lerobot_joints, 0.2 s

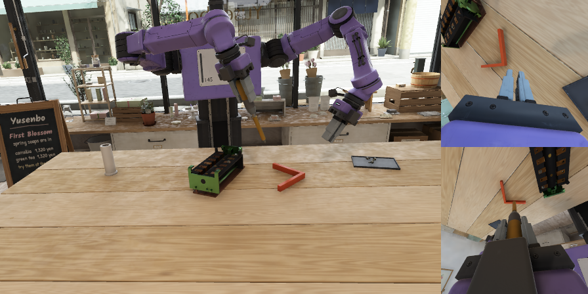R joints 104 22 88 78 -32 -97 134, 532 9 294, -9 36 -93, -76 -63 -17, 30. L joints 133 50 17 94 -5 -64 23, 493 297 126, -5 -52 -85, -22 84 -50, 12. Torso joints 724. Base. Camera 1412 -186 475, -93 12 -35, 14 99 -6
{"right_j1.pos": 104.4, "right_j2.pos": 21.7, "right_j3.pos": 87.6, "right_j4.pos": 77.6, "right_j5.pos": -32.1, "right_j6.pos": -97.3, "right_j7.pos": 134.0, "right_grip.pos": 32, "left_j1.pos": 132.6, "left_j2.pos": 50.4, "left_j3.pos": 16.7, "left_j4.pos": 94.3, "left_j5.pos": -4.8, "left_j6.pos": -63.7, "left_j7.pos": 22.7, "left_grip.pos": 12, "t1.pos": 724.0, "forward.pos": 0.0, "left.pos": 0.0, "turn_left.pos": 0.0}

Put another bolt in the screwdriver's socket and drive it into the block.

{"right_j1.pos": 105.1, "right_j2.pos": 22.5, "right_j3.pos": 88.2, "right_j4.pos": 78.4, "right_j5.pos": -32.8, "right_j6.pos": -102.3, "right_j7.pos": 132.9, "right_grip.pos": 0, "left_j1.pos": 133.1, "left_j2.pos": 53.5, "left_j3.pos": 17.7, "left_j4.pos": 94.7, "left_j5.pos": -12.8, "left_j6.pos": -64.7, "left_j7.pos": 8.7, "left_grip.pos": 12, "t1.pos": 724.4, "forward.pos": 0.1, "left.pos": 0.0, "turn_left.pos": 0.0}
